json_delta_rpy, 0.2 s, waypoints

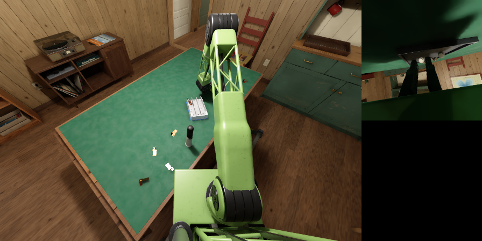R 968 -141 11, 49 -66 -57, 80 60 0, 18. Base. Head 0 54. Camera 13 195 807, 59 0 -81, 0 -100 0

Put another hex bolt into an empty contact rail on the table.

{"arm": {"position": {"x": -0.1, "y": 0.0, "z": 0.2}, "grip": 0.00}}
